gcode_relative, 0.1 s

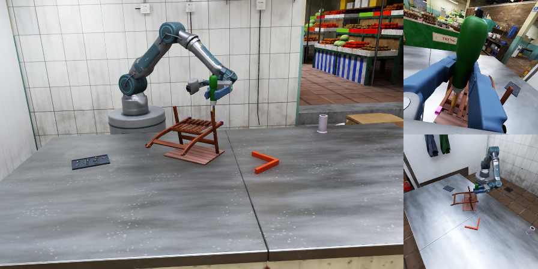R 586 406 253, 90 -42 -11, -43 -91 0, 25. Base. Camera 1924 324 534, -95 3 -32, 5 100 -3

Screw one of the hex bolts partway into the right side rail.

G91 G1 X-0.2 Y-0.3 Z-0.8 A0.0 B0.0 C0.0 S0.0
